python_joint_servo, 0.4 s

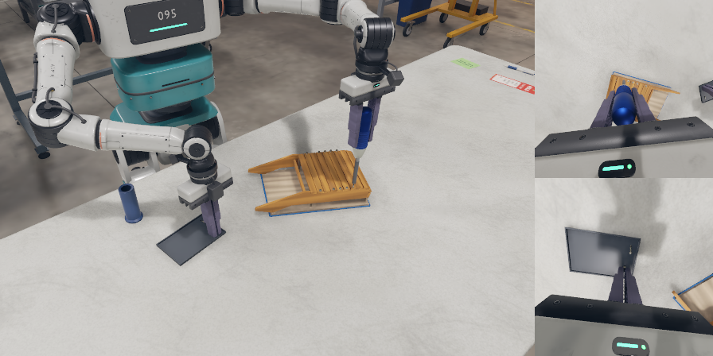R joints 70 21 -90 84 -112 77 -132, 499 -71 16, 9 2 -100, -28 96 0, 3. L joints 92 37 -84 64 -92 96 -151, 587 297 219, 2 0 -100, 3 -100 0, 37. Torso joints 363. Base. Camera 1227 -339 809, -67 39 -63, 51 86 0
right.servo_j([1.226, 0.368, -1.572, 1.458, -1.949, 1.349, -2.302])
right.gripper.move(0.003)
left.servo_j([1.613, 0.654, -1.473, 1.120, -1.600, 1.681, -2.644])
left.gripper.move(0.037)
torso.move(0.363)
base.move(0.000, 0.000, 0.000)

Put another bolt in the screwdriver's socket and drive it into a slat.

right.servo_j([1.230, 0.324, -1.564, 1.366, -1.886, 1.388, -2.361])
right.gripper.move(0.007)
left.servo_j([1.614, 0.652, -1.474, 1.117, -1.601, 1.683, -2.644])
left.gripper.move(0.027)
